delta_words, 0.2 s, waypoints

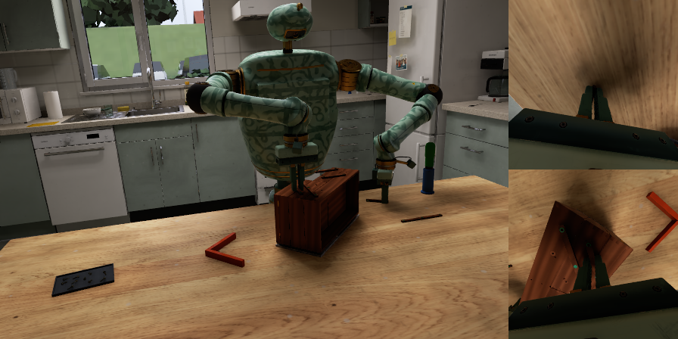R 100 362 1043, 0 100 0, -98 0 -18, 9. L 439 526 1308, 0 100 0, -39 0 -92, 6. Base. Camera 538, -2 28 96, 100 7 0

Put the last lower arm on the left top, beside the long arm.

R right 0 open 15 L left 1 up 6 near 1 close 6 B500500500
